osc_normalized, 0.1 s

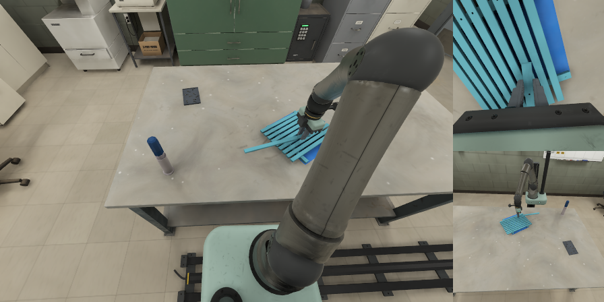R 504 -195 73, 0 -1 -100, -96 -27 0, 16. Base. Camera 5 149 670, 57 -1 -82, -2 -100 0

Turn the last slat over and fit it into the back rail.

[0.015, -0.145, 0.002, 0.000, 0.001, 0.045, 0.99, 0.000, 0.000, 0.000]
